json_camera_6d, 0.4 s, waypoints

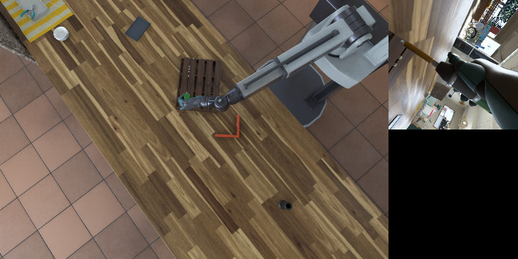R -67 -185 1330, -60 -69 41, -75 66 0, 0, tips 65 97 78, 21 45 88, 5 36 83, -11 35 78, -28 42 74. Base. Camera 1434, -2 -21 -98
{"arm": {"position": [-0.067, -0.185, 1.330], "rotation": [0.271, 0.306, 0.913, -0.752, 0.659, 0.002], "gripper": 0.000, "thumb": [0.065, 0.097, 0.078], "index": [0.021, 0.045, 0.088], "middle": [0.005, 0.036, 0.083], "ring": [-0.011, 0.035, 0.078], "little": [-0.028, 0.042, 0.074]}, "base": [0.000, 0.000, 0.000]}

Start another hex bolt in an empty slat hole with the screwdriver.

{"arm": {"position": [-0.067, -0.185, 1.330], "rotation": [0.273, 0.309, 0.911, -0.752, 0.659, 0.002], "gripper": 0.000, "thumb": [0.065, 0.095, 0.079], "index": [0.022, 0.044, 0.083], "middle": [0.005, 0.034, 0.076], "ring": [-0.012, 0.035, 0.073], "little": [-0.028, 0.042, 0.073]}, "base": [0.000, 0.000, 0.000]}
